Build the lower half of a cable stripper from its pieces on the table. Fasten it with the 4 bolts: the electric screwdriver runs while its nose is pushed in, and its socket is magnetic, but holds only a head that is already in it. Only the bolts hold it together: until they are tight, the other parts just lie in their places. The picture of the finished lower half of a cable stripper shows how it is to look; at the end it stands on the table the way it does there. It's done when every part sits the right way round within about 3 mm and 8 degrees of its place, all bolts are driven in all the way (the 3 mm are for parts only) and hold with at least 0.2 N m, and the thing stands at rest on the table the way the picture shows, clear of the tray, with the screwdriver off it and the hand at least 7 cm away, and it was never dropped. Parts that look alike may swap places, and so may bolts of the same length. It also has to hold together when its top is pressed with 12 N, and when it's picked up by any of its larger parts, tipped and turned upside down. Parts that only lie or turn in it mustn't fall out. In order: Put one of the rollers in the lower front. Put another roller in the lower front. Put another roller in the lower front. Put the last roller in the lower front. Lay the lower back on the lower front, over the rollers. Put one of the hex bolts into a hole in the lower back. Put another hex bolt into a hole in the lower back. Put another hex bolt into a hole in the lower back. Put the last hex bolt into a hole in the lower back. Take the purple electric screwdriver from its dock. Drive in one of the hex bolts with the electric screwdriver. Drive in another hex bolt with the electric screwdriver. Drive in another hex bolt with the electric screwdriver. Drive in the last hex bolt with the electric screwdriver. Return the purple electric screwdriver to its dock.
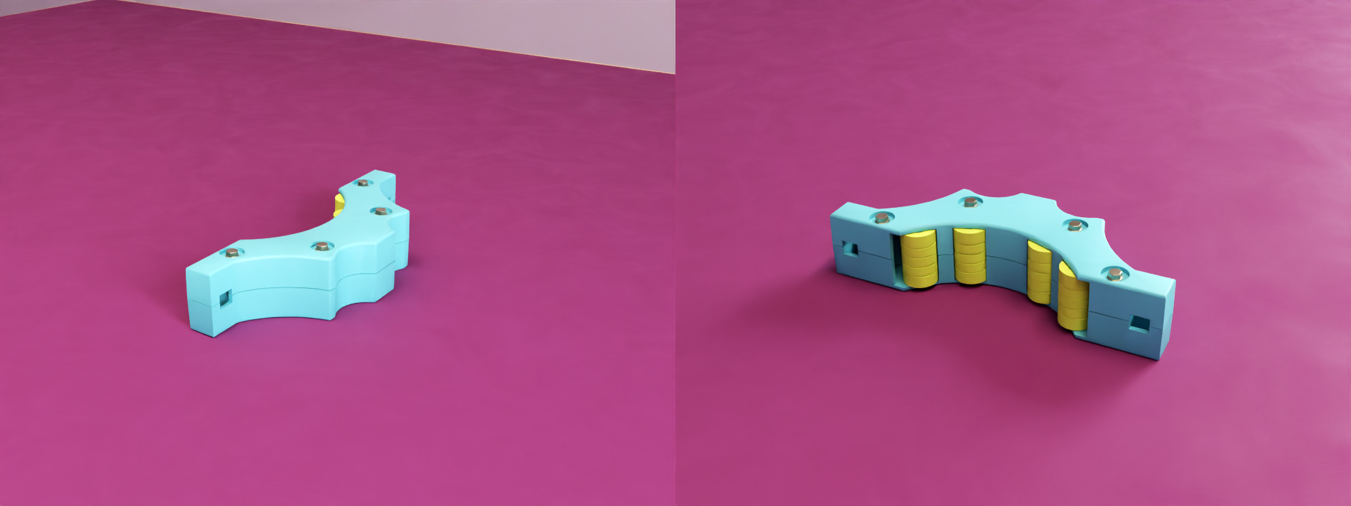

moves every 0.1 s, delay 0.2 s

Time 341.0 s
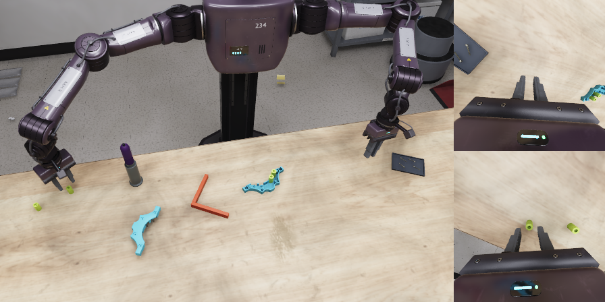C552 R366767418501600500431500428034e398678481 L627759443485596478413477456016e649679531

L549507506508485498500e499493483
Re501504498 L549510508509484498500
L549509506508484497500e497494478
L548512510508485497500
L543507507506487497500
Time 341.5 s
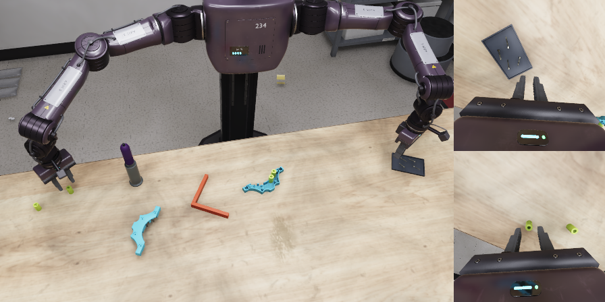C552 R366767418501600500431500428034e398678481 L655765448491599492431488429016e649678525

L536508508506489497500
L525504504504492497500
L514503502502496498500
L506501501
L501499501500499499500
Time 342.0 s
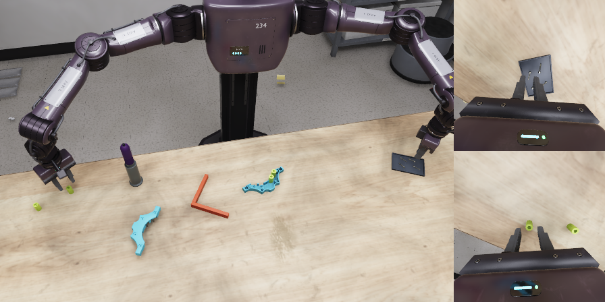C552 R366767418500600500431500428034e398678481 L674769451496600502447500415016e647677514

hold
hold
L500500501
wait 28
R501502502
R501505502
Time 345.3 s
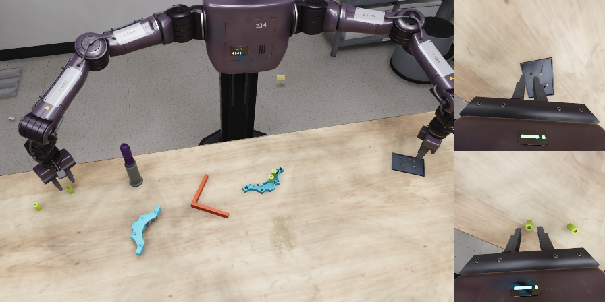C552 R366767418501600500431500428034e398678481 L675769451497600502447500415016e647677514

R500508501
R500510501
R500511501
R500509501499500501492
R500507501
